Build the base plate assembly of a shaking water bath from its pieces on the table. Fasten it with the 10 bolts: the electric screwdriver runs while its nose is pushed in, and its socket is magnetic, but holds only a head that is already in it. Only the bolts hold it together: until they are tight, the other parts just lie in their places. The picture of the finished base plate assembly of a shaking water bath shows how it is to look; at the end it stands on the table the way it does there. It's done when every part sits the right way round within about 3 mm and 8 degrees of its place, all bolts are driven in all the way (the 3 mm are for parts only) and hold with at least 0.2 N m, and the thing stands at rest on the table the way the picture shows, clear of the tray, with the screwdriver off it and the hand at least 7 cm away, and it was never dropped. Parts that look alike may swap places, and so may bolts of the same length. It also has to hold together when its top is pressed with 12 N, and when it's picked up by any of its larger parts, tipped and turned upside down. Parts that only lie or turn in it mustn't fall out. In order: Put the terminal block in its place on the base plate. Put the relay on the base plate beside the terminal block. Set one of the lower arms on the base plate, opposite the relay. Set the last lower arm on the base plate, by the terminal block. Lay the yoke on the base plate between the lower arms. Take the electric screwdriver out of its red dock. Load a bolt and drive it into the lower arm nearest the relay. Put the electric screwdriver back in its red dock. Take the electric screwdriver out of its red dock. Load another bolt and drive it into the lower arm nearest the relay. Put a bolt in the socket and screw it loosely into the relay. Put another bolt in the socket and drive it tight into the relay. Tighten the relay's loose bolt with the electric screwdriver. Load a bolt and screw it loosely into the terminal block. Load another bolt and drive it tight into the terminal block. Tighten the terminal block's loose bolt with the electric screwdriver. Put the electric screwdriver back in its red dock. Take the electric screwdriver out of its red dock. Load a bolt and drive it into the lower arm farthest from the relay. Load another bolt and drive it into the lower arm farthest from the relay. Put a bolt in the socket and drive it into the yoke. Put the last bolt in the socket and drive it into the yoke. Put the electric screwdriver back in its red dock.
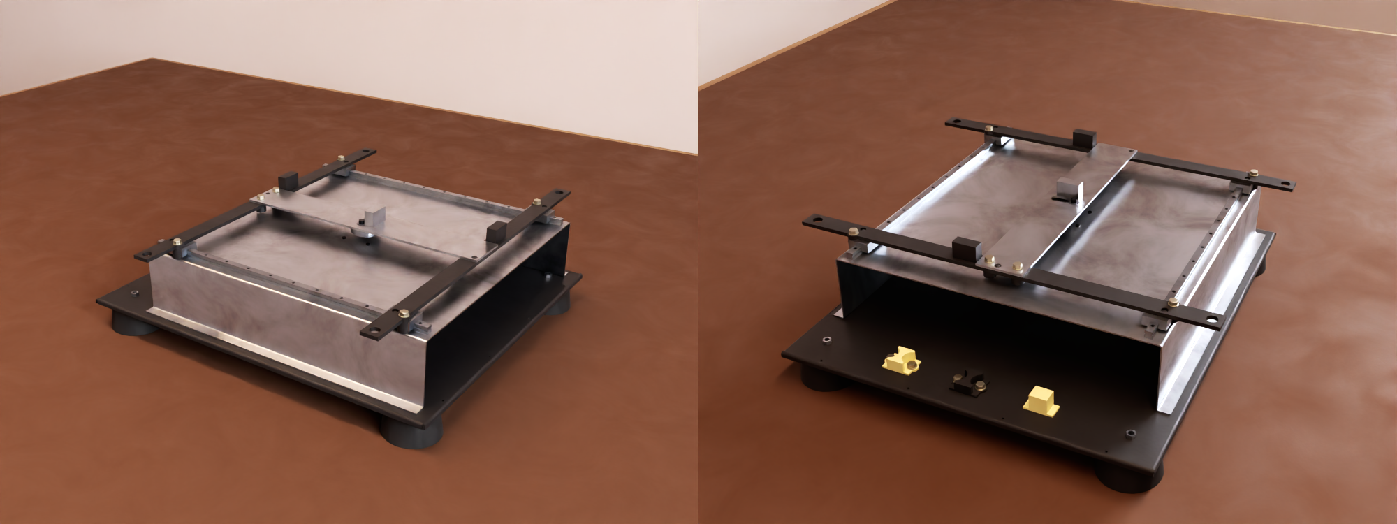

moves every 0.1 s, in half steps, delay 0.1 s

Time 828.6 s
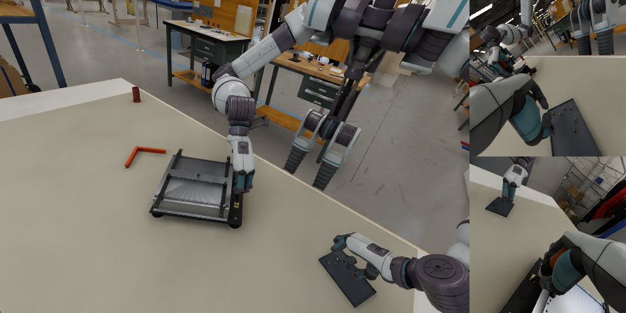C537 R523631383499600500513500401021t521533653i534577654m509573654e503590520 L603648331491599513553516417001t524457633i527425635m508446593e702539341

hold
hold
hold
hold
hold
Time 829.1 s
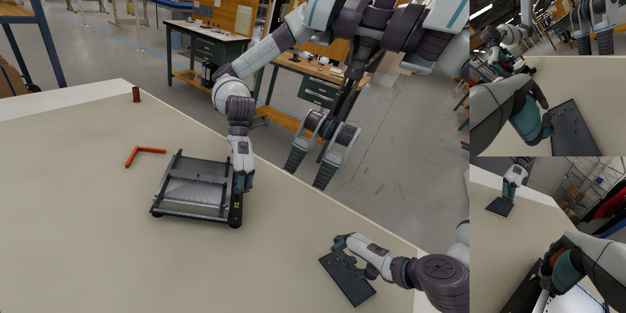C537 R523631383499600500513500401021t521533653i534577654m509573654e503590520 L603648331491599513553516417001t524457633i527425635m508446593e702539341

hold
hold
hold
hold
hold
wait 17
